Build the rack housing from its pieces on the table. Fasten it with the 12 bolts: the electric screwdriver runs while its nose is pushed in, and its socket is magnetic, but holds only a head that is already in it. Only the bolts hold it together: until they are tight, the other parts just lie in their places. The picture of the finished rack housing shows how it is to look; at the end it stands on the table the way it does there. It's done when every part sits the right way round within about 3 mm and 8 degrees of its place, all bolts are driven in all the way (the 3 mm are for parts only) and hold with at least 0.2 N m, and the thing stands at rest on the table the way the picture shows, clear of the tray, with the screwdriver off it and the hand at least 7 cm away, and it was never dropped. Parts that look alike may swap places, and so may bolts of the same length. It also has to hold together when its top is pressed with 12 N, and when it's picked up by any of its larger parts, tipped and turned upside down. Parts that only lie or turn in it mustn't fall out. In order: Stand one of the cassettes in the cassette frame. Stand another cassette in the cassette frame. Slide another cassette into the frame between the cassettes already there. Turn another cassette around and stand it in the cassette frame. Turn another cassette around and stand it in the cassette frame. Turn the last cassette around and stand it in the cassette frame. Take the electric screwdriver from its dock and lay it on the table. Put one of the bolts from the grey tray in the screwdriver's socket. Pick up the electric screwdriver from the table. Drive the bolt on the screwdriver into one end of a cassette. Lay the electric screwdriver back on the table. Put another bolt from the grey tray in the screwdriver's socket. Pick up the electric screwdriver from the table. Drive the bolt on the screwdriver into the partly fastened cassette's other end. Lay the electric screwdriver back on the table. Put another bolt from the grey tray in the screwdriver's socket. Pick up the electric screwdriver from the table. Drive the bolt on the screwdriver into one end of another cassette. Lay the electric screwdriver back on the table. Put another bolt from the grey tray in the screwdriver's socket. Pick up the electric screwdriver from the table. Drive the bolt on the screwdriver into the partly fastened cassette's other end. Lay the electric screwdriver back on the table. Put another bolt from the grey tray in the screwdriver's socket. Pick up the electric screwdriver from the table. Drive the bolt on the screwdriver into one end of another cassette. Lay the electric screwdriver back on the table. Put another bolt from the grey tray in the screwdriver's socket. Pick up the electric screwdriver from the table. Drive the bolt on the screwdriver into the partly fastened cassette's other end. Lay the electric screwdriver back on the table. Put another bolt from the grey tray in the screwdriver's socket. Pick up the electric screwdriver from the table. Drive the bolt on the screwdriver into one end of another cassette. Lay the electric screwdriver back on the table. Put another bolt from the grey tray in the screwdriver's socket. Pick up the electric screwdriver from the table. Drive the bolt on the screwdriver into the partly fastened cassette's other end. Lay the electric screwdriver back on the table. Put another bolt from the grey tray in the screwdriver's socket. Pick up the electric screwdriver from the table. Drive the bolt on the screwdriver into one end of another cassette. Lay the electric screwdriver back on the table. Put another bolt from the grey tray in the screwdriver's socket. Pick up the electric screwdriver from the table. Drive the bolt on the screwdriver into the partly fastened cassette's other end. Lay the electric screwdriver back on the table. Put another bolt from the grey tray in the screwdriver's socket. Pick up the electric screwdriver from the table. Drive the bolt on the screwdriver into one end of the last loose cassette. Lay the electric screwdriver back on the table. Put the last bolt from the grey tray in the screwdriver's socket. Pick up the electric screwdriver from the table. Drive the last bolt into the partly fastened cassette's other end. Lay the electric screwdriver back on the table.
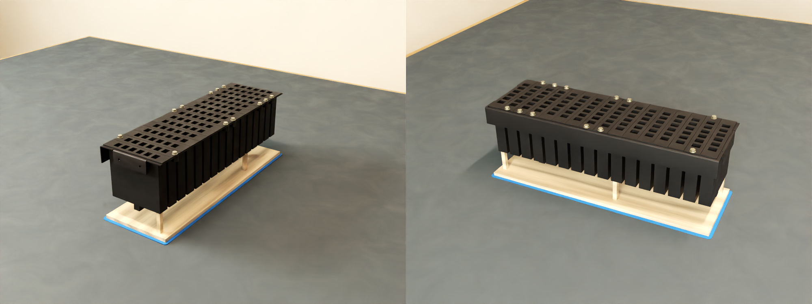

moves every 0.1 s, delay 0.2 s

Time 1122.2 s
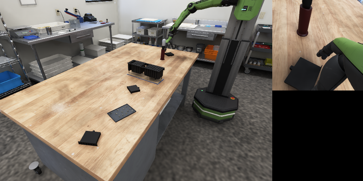C533 R595636686523596483411513456096t515490623i523602625m507604625r490540566e650531708

Ri495504498m501464455
Rm501487469
hold
hold
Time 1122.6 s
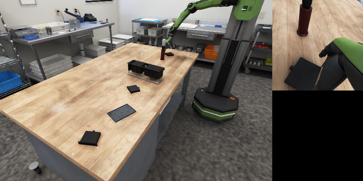C533 R595636686523596483411513456072t515488623i516605624m505546587r490540566e650531708

hold
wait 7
R500500501499500500500t501502501i500498501
R500503502497501502500
R500507502496502503500
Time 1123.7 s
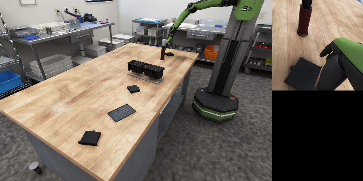C533 R595636686523596483411513456072t515488623i515606623m506544575r490540566e650531708

R502511501494503504500
R502514500494503505500
R502516498499502506500
R502515497504502505500
